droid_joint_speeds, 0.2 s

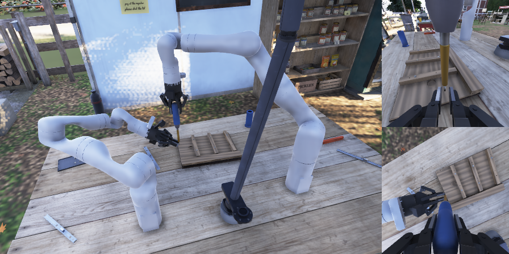R joints 44 43 -21 50 15 90 -87, 422 133 1045, 0 -1 -100, -46 -89 1, 32. L joints -48 85 -71 100 19 54 94, 429 158 847, -30 -83 -47, -94 34 0, 14. Camera -545 268 1596, 81 -17 -56, -24 -97 -5

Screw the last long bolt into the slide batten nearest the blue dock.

[0.00, 0.00, 0.00, 0.00, 0.00, 0.00, 0.00, 0.74, 0.00, 0.01, 0.00, -0.02, 0.00, 0.02, 0.01, 0.84]
